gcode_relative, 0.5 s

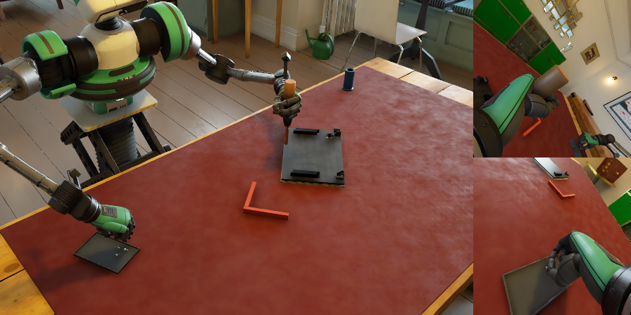R 499 -273 805, -15 4 -99, 43 90 -2, 0, tips 18 38 106, 19 51 108, 7 44 70, -10 41 62, -21 40 57. L 525 275 999, 17 -99 0, -99 -17 -1, 0, tips 14 -49 121, 23 -43 123, 5 -46 123, -9 -34 65, -21 -36 65. Base. Camera 1409 -653 1720, -62 54 -58, 66 75 0

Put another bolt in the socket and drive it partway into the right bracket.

T1 G91 G1 X19.8 Y77.1 Z43.1 A2.4 B-3.1 C-18.0 S0.0
T2 G91 G1 X0.6 Y-4.6 Z2.9 A-0.1 B0.2 C0.2 S0.0
